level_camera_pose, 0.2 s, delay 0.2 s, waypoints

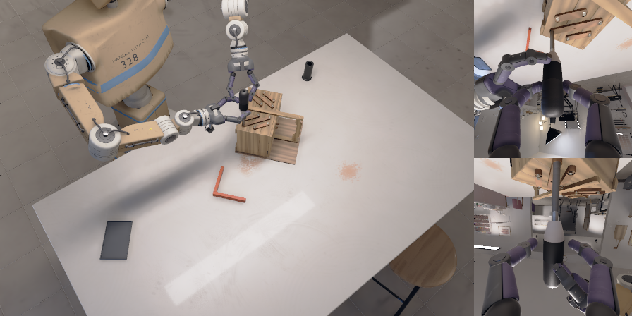R 25 1093 938, 87 19 46, -47 -1 88, 50, tips 0 -34 146, 0 33 146. L 29 1057 946, 10 79 -61, 98 1 18, 28, tips 0 22 145, 0 -23 146. Base. Camera 2135, 0 84 55, 100 0 0
R506773485587519546453499588050t500500500i500500500 L507764487510579439598501518028t500500500i500500500 B500500500

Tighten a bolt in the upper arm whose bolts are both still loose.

R506772485587519546453499588051t500499500 L507763487509579439599502517013t500473488i500541478 B500499500
